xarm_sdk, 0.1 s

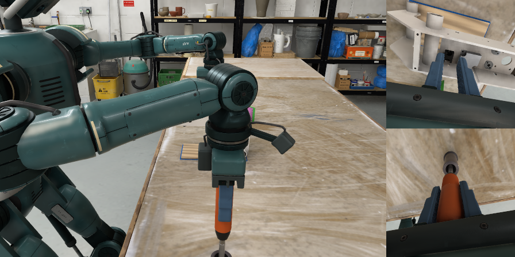R 535 -334 223, 0 0 -100, 1 -100 0, 29. L 512 298 200, 0 0 -100, -100 -2 0, 21. Base. Camera 509 -793 560, -5 92 -39, 100 6 0
right.set_servo_cartesian([534.8, -333.5, 222.7, 179.9, 0.2, 0.8])
right.set_gripper_position(225)
left.set_servo_cartesian([511.5, 297.6, 199.8, 179.8, -0.3, -88.9])
left.set_gripper_position(166)
base.move(0.0, 0.0, 0.0)

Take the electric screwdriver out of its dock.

right.set_servo_cartesian([533.7, -333.6, 260.7, 179.9, 0.2, 0.8])
right.set_gripper_position(3)
left.set_servo_cartesian([511.3, 297.7, 199.7, 179.8, -0.3, -88.9])
base.move(-0.1, 0.0, 0.0)
